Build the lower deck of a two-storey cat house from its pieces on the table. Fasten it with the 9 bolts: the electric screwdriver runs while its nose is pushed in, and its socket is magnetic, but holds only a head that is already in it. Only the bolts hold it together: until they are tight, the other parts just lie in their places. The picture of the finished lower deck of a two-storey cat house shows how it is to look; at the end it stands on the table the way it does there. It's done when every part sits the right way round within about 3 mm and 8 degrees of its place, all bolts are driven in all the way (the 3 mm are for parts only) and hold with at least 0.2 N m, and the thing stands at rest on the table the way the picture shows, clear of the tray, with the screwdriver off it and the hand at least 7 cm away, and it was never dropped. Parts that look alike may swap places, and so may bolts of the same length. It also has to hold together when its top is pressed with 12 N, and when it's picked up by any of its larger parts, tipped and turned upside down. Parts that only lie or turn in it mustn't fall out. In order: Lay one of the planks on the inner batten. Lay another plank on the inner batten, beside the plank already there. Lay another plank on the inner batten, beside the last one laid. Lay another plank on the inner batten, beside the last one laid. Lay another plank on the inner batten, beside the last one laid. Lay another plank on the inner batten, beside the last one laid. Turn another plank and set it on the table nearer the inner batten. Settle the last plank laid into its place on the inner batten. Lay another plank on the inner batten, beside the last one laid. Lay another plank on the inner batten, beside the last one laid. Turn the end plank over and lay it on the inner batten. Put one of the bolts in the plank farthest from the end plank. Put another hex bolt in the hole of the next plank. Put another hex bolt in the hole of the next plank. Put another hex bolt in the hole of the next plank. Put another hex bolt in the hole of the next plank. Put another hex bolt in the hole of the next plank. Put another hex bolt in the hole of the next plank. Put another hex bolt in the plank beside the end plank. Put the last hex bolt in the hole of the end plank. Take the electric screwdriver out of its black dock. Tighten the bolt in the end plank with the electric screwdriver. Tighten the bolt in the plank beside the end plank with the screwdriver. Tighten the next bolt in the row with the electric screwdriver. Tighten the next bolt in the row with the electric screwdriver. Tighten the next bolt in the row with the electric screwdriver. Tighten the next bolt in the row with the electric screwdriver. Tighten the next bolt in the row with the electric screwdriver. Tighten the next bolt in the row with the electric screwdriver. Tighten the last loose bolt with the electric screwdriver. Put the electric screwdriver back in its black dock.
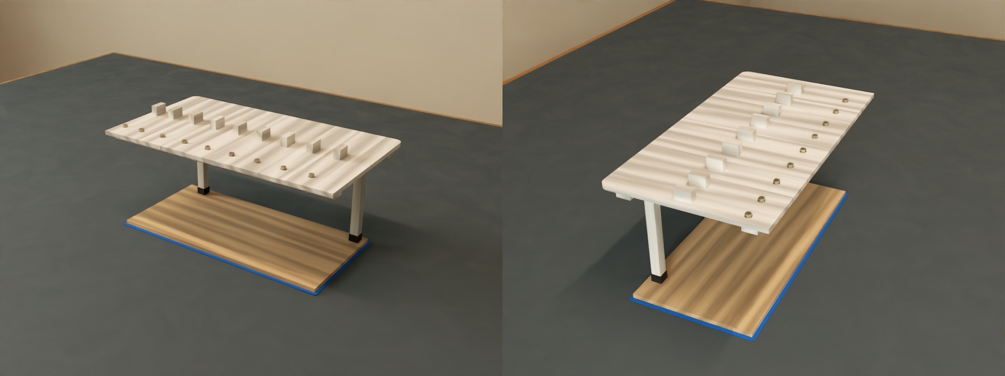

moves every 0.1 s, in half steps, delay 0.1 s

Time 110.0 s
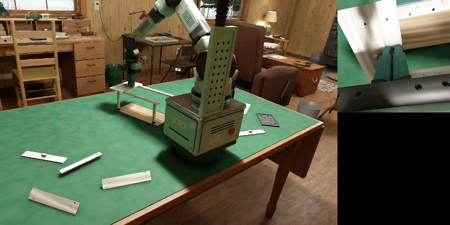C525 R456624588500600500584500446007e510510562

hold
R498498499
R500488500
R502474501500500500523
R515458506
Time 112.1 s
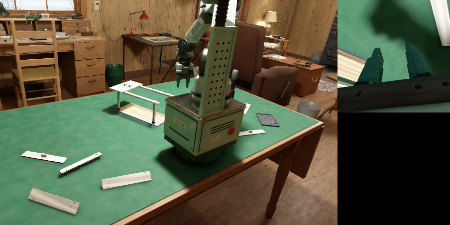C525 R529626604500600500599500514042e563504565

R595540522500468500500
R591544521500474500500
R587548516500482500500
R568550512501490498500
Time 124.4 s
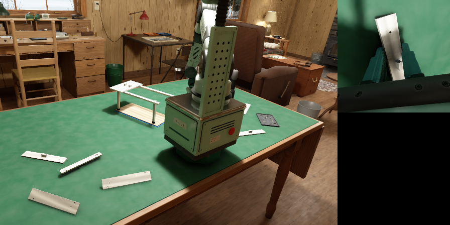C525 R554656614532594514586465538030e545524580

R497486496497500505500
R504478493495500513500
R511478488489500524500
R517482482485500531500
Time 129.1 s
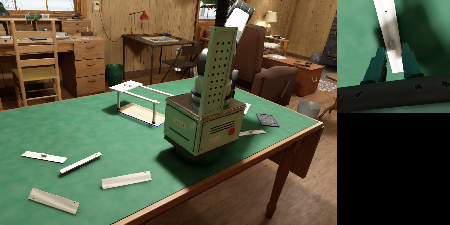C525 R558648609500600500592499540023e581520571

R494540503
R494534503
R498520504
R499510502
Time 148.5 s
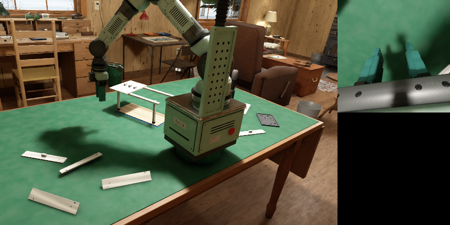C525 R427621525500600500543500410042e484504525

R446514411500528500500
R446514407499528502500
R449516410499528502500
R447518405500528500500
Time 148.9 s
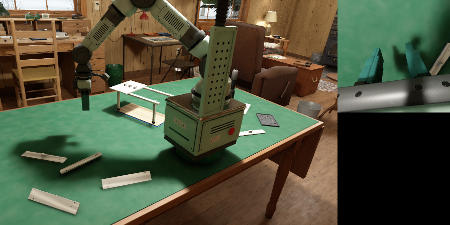C525 R417624509501600500526500403042e475510513

R446520411500528500500
R446522411500528500500
R447528414500528500500
R448534412499528502500
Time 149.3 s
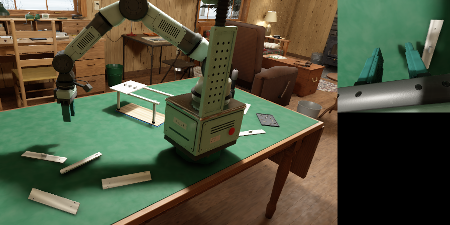C525 R405629487501600500502500400042e467519499

R450540420501524503500
R454544422500516500500
R459546434500508500500
R472548455
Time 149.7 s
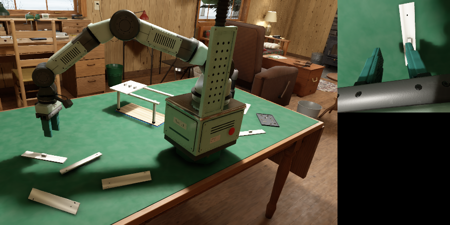C525 R394637469501600500485500401042e461535486

R486544476
R494534490499500502500
R497520496
R499508502
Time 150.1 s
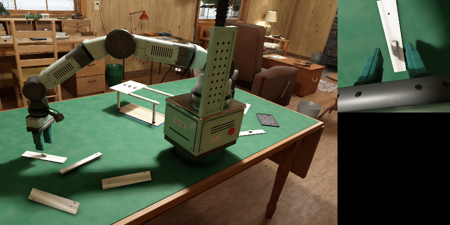C525 R390645462501600500483500401042e458548481

hold
hold
hold
hold
hold
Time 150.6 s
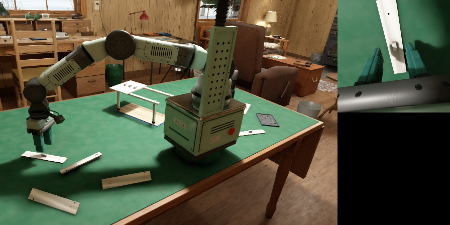C525 R390647462500600500483500401042e458548481

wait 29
R500502500500500500480
R501512498
R501524498
R502536501
R500540500
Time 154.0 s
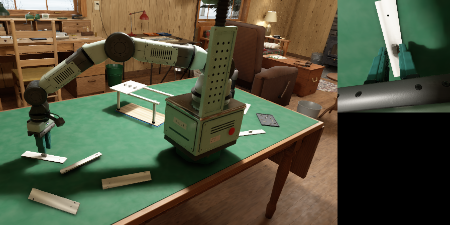C525 R390651462500600500483500401022e458550481

R500534500
R500520500
R500508500
hold
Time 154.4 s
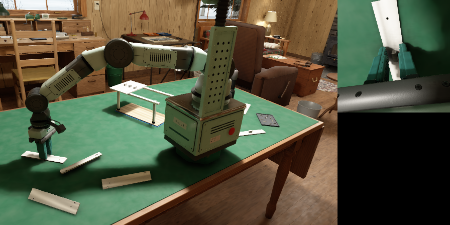C525 R390657462500600500483500401022e457555481

hold
R502500501500500500478
hold
hold
hold
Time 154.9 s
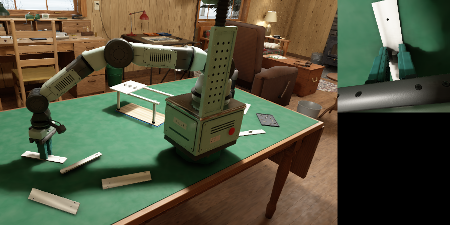C525 R391657462500600500483500401012e457555481

hold
hold
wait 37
R500496500
R499482502
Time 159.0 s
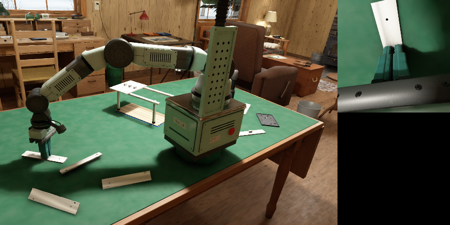C525 R391657462500600500483500401007e457555481

R502468508
R517456523
R531448540
R543444558500494500500
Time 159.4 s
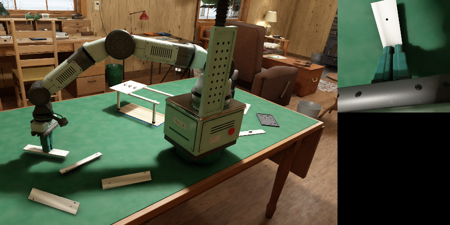C525 R393649465500600500483500401007e458548482

R555450571501486498500
R560456578501478498500
R560460581501474498500
R558462582500472500500
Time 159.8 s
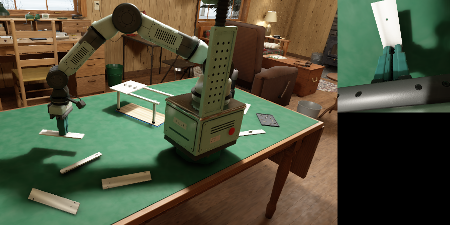C525 R404639481500600500495500400007e463528493

R556462581500470500500
R557466579501470498500
R559470583501468498500
R558474582501468498500
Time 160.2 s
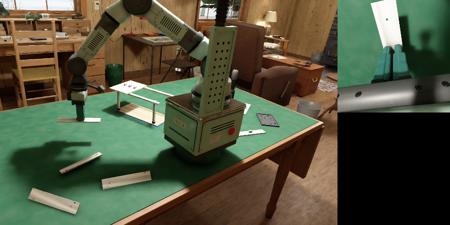C525 R415632497499600500515500401007e471514506

R559474583501470498500
R561472584498470499500
R563470585498470499500
R559468583500470500500
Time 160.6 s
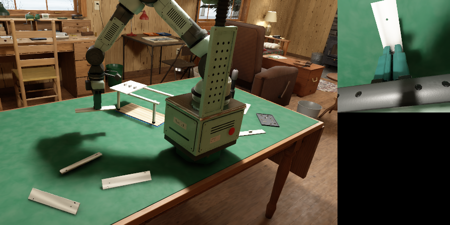C525 R430625517500600500540500409007e481505519

R559468583501470498500
R559470583501470498500
R558472585500470500500
R562472587500470500500
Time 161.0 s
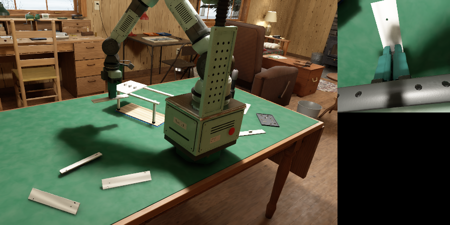C525 R443618535500600500560500420007e493498531

R561474584500470500500
R562476587501470498500
R559482587501470498500
R558490586500474500500
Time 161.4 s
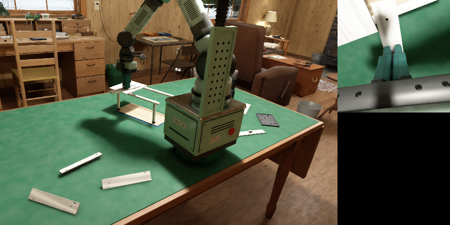C525 R454613551500600500575500434007e507493540

R556498585500482500500
R551512585500490500500
R541528575500496500500
R526540553
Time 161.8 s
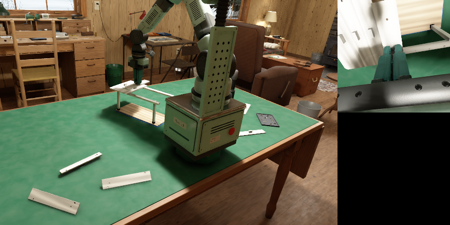C525 R467614572500600499584500445007e517494550

R517542532
R506532515
R502520505
R502514501
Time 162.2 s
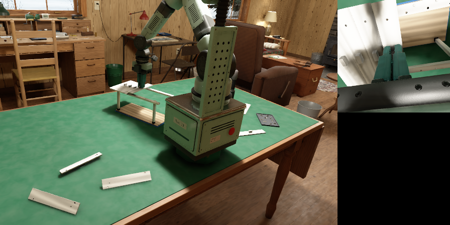C525 R470622578500600500584500446007e518500556

hold
R500502500
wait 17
R499500502
R496502503
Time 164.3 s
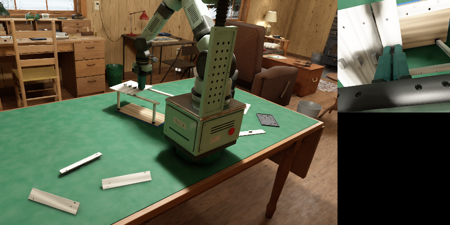C525 R470623578500600500584500445007e517501557

R496506503
hold
R499504502
hold
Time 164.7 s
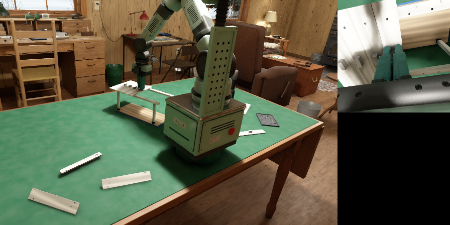C525 R470624579500600500584500445007e516502557

R501502503
R501504503
R502506501
hold
R501508503
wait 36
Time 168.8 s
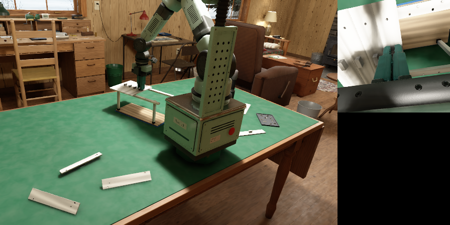C525 R470624579500600499584500446007e516502558

R501508503502500501514
R501508503502500501512
hold
R500506500501500498500
R500500500501500498523
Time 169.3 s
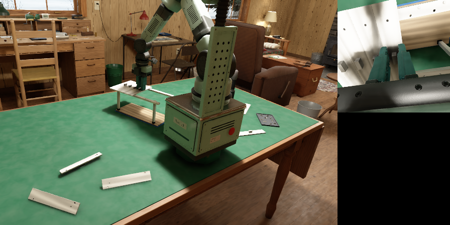C525 R470625579500600500584500446019e516502558

R500490500
R500476500
R503462499
R503458499e526478489
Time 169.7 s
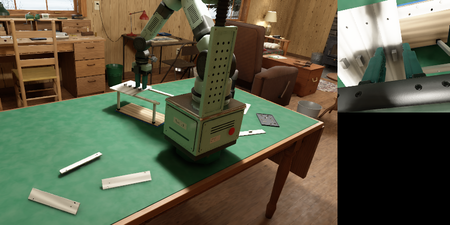C525 R470622579501600500584500446040e516501557

R501466498
R500476500
R500488500
hold
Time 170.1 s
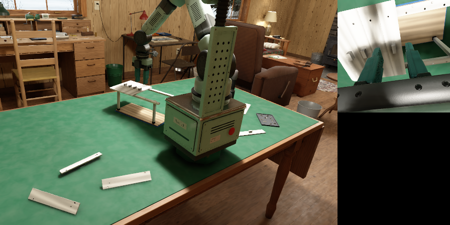C525 R470615579500600501584500446042e521497555

hold
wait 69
R508500498
R519502494
R539502492
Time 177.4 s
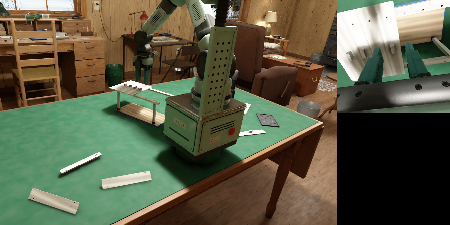C525 R472615579501600500584500446042e521497554

R560500490
R582500488500502500500
R598500488500506500500
R608502491500510500500
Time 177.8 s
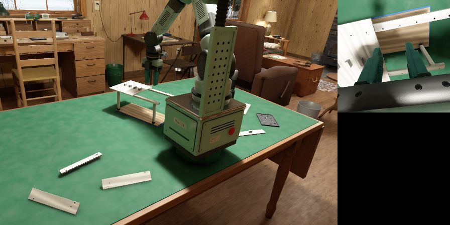C525 R486615576500600501583500445042e528493552

R613504494500514500500
R610508499498516499500
R609512501498516499500
R608514502500516500500
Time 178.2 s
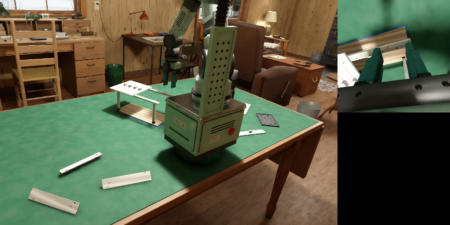C525 R507616576500600500578500438042e539488548

R610518503500518500500
R608520502500516500500
R608518498500516500500
R607514493501516498500
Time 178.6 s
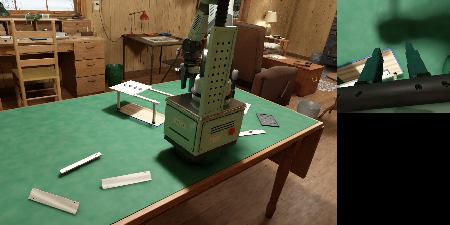C525 R533620576500600500569500427042e551487548

R609512489501516498500
R603512486500516500500
R604514482498516499500
R604514477499516497500
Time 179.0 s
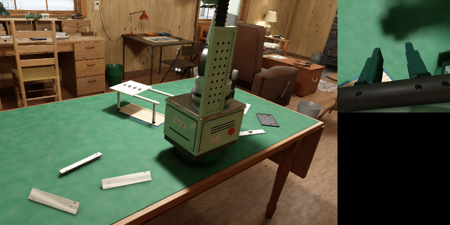C525 R556623574500600500559500420042e564488547

R607512472501518498500
R601512466500516500500
R597514460500516500500
R599518452500516500500
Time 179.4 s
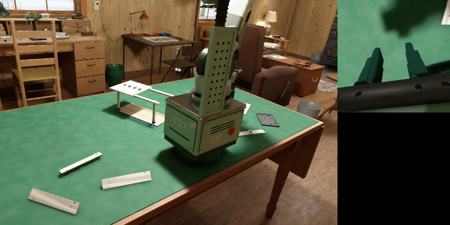C525 R579626567500600500549500413042e577490543

R594520449498516499500
R592526441499516497500
R581530435501514498500
R574538431500512500500
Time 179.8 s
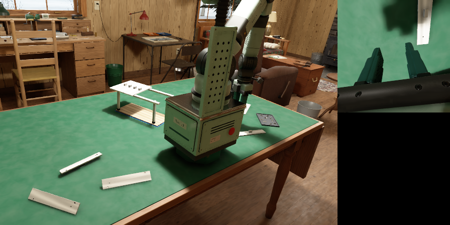C525 R599631555500600500538500408042e591493537

R570546431500510500500
R554552443
R535550465
R520544479
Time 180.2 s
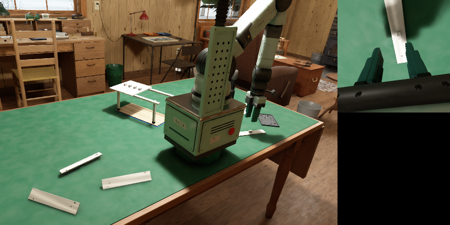C525 R612642542499600500533500406042e604501534

R509530491
R504516497
hold
hold
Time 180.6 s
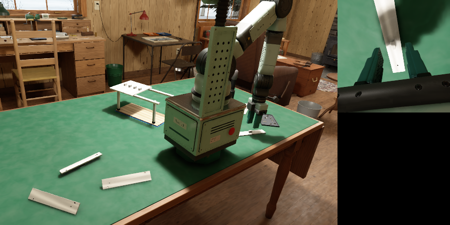C525 R614647540500600500533500406042e607507539

R499500502
hold
hold
hold
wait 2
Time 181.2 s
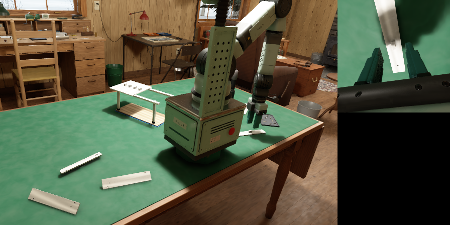C525 R614647541500600500533500406042e607507539

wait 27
R500504500500500500480
R500516500
R499528502
R499536502
R499538502
